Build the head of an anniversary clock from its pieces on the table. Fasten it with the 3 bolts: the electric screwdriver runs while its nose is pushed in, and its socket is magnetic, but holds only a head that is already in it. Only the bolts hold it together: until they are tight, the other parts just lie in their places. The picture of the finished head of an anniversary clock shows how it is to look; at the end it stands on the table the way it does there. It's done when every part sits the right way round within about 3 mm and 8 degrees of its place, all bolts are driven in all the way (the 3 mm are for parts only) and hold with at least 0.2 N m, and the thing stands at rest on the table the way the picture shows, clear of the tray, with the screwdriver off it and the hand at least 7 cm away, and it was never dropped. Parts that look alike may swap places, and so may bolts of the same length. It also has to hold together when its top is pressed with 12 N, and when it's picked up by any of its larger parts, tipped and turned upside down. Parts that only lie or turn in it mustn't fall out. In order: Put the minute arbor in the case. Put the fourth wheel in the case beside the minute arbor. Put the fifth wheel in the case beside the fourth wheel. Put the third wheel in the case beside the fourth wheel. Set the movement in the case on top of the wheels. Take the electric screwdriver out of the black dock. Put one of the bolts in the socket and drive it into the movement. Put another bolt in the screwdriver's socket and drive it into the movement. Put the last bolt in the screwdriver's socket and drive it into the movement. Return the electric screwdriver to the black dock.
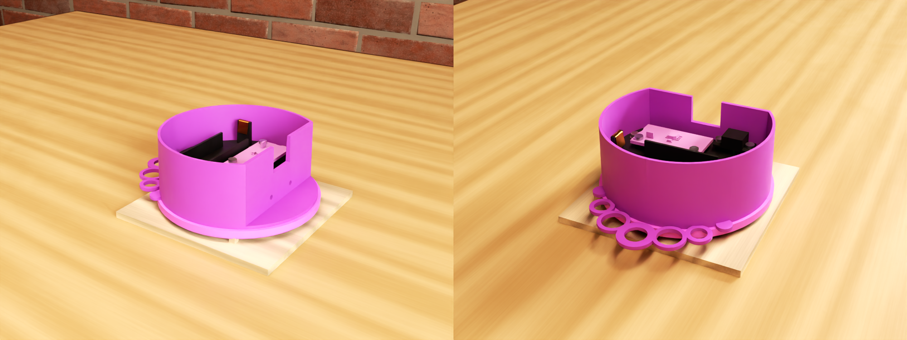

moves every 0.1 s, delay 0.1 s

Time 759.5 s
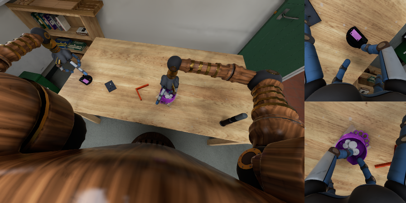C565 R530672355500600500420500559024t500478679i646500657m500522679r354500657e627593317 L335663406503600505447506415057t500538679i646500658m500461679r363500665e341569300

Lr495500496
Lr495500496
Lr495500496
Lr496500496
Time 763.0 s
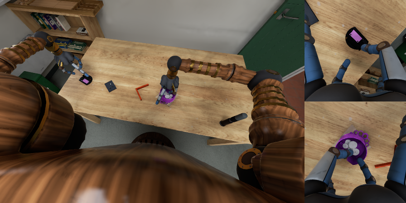C565 R530673355500600500420500559024t500478679i646500657m500522679r354500657e627593317 L335673406503600505447506415057t500538679i646500658m500461679r354500658e342575302

L502535500
L501529499
L501516498
L501505498
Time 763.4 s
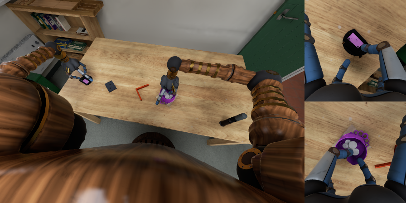C565 R530673355500600500420500559024t500478679i646500657m500522679r354500657e627593317 L335686406503600505448506415057t500538679i646500658m500461679r354500658e345583303

hold
hold
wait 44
L501499499
L501502499
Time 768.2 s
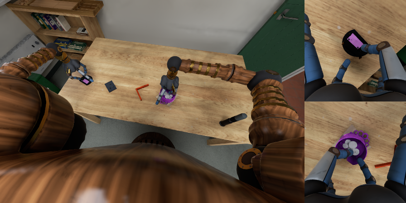C565 R530673355500600500420500559024t500478679i646500657m500522679r354500657e627593317 L335686406503600505448506415057t500538679i646500658m500461679r354500658e345583303

L501506498e502503505
L500510498
L500513499501500500500
L501514499
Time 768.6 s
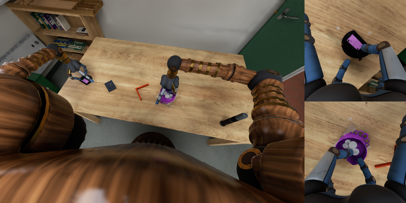C565 R530672355499600500420500559024t500478679i646500657m500522679r354500657e627592317 L335688406503600505448506415057t500538679i646500658m500461679r354500658e345583304

L502514499
L501511499501500501500
L501508499
L500505499
